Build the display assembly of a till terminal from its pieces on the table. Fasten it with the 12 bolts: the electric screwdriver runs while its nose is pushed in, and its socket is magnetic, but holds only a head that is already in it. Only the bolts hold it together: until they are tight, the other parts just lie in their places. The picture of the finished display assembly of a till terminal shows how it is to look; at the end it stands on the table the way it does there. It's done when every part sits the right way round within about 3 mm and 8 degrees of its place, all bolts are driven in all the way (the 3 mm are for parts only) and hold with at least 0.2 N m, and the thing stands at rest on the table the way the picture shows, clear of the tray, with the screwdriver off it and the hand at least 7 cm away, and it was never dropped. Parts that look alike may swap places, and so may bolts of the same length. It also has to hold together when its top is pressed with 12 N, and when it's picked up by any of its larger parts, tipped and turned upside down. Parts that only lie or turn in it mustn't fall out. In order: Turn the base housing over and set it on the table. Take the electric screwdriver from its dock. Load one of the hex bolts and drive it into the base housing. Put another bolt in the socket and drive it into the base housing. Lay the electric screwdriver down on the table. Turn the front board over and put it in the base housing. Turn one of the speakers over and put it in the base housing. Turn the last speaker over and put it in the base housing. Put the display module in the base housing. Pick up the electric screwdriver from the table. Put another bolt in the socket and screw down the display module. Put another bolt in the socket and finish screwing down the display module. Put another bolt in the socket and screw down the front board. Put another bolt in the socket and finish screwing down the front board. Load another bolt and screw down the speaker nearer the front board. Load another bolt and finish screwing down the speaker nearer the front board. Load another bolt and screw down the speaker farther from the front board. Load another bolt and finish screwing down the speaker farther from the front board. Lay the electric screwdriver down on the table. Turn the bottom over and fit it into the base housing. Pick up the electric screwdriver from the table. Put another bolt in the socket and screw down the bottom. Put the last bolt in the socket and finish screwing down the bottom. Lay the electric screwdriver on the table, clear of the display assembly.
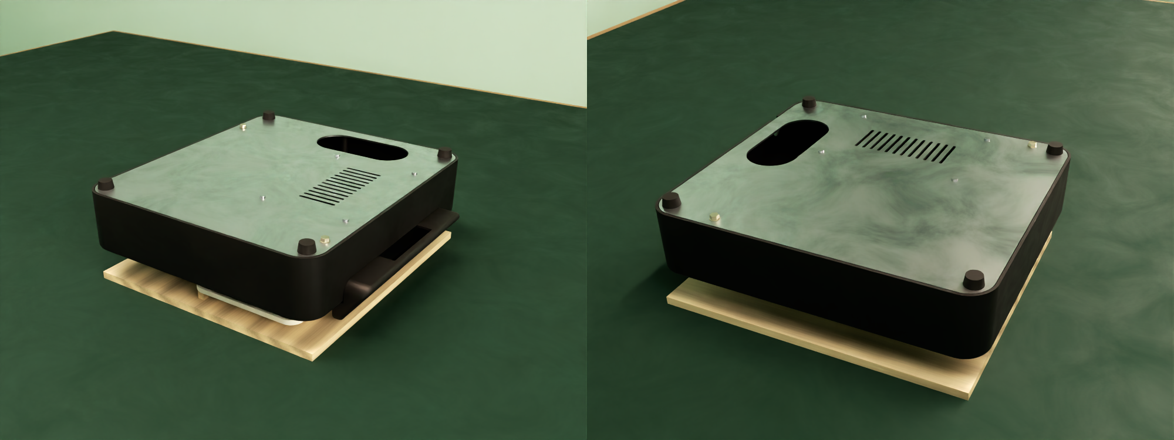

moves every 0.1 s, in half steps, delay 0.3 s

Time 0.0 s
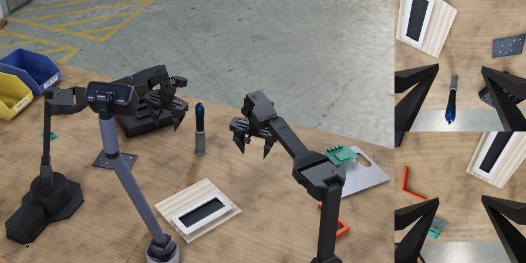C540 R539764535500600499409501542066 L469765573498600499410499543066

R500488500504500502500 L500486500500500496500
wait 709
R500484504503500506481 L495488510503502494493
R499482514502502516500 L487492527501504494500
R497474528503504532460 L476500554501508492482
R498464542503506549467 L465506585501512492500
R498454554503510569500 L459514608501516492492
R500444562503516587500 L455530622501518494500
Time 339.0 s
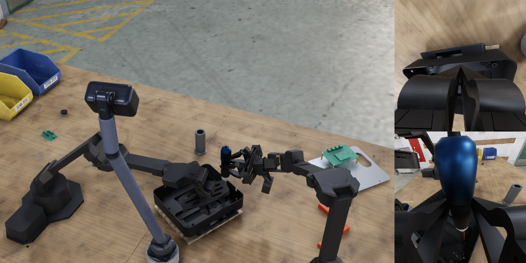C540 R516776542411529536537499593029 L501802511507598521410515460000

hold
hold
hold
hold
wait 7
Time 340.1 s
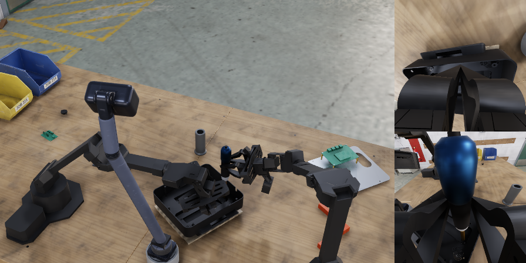C540 R516776542411529536537499593029 L501802511507598521410515460000

hold
hold
hold
hold
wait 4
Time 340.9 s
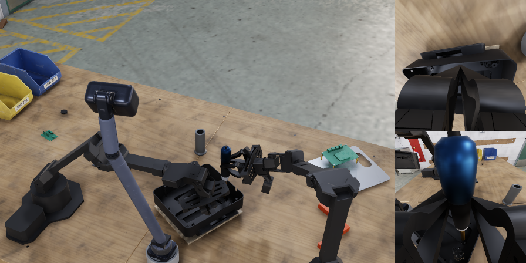C540 R516776542411528536537499593029 L501802511507598521410515460000

hold
hold
hold
hold
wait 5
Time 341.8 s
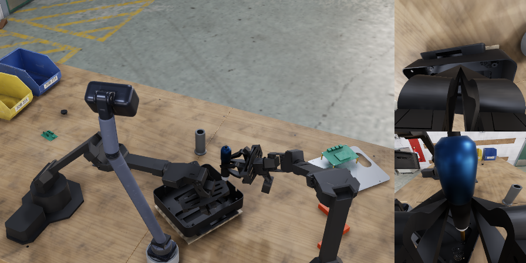C540 R516776542411528536537499593029 L501802511507598521410515460000

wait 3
R500474502
R506490499
R509504495
R510510497
R508508501
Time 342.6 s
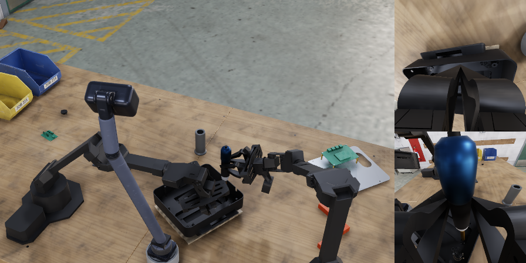C540 R516776542411528536537498593029 L501802511507598521410515460000

R506502505
R503496506
R503494506
R501494506
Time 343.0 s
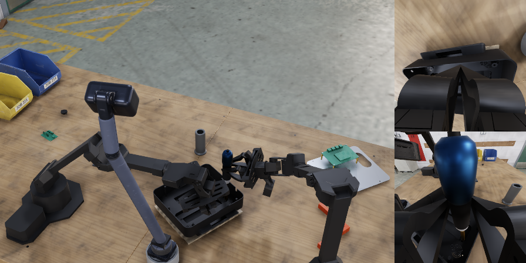C540 R517779541411528536537496593029 L501802511507598521410515460000

R504492504
R504490504
R504488504
R504488504
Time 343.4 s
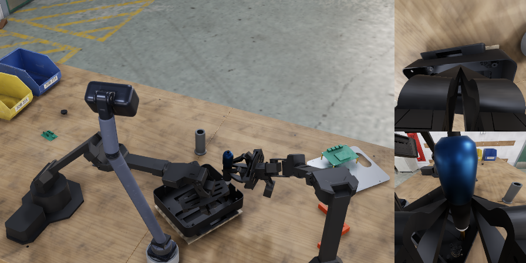C540 R518780542411527536537496593029 L501802511507598521410515460000

hold
R499486506
R495482508
R491478507
hold
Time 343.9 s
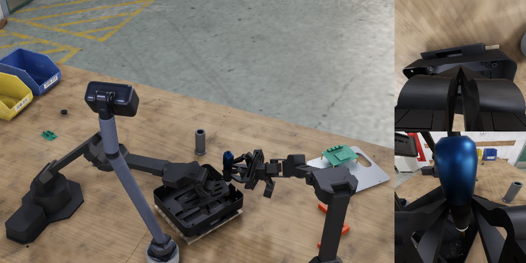C540 R518781542411527536537497593029 L501802511507598521410515460000

R493480507
R497482510
R501482512
R503482512
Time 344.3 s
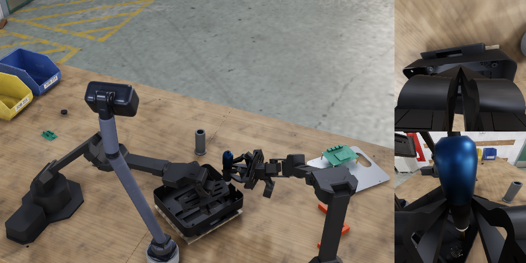C540 R518781542411528536537497593029 L501802511507598521410515460000

hold
hold
hold
hold
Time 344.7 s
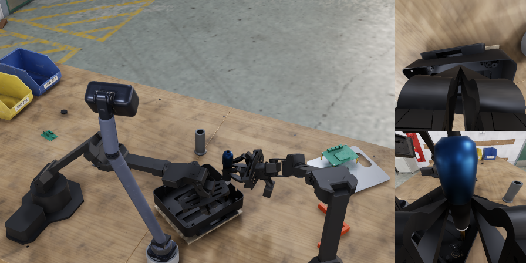C540 R518781543411527536537498593029 L501802511507598521410515460000

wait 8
R500486504
R500486502
R500488504
R499490506
hold
R501490506
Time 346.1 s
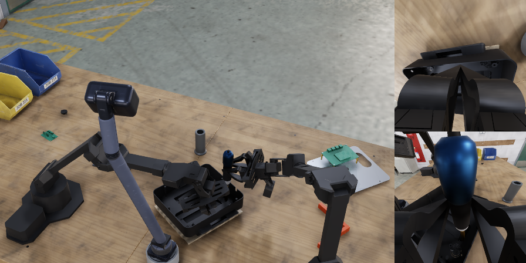C540 R518781543411527536537498593029 L501802511507598521410515460000

hold
hold
R500488504
R498486504
hold
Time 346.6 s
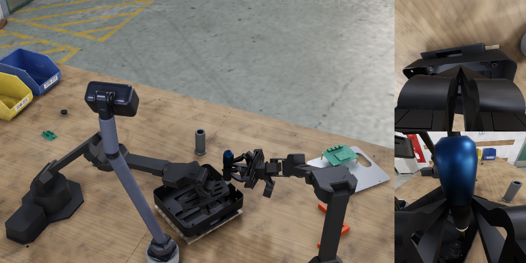C540 R518781543411527536537498593029 L501802511507598521410515460000

R499486506
R501488508
R505490511
hold
hold
R500484504
R496480502
R496480500
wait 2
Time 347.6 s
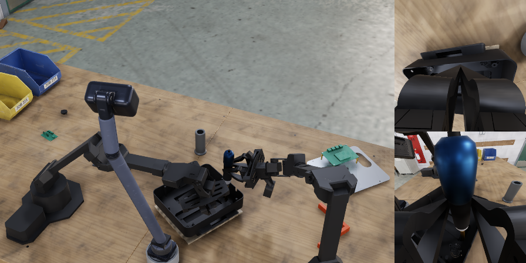C540 R518781543411527536537499593029 L501802511507598521410515460000

R498482500
hold
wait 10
R500480500
R500482498
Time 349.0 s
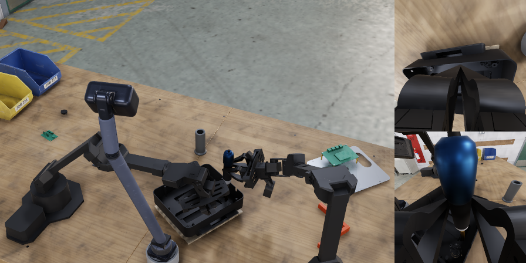C540 R518781543411527536538499593029 L501802511507598521410515460000

R500484498
R500488498
R500490498
R500490500
hold
R500488500
R498486500
R496486500
hold
R498486504
R501488508
R503490510
hold
R501488508
R498482504
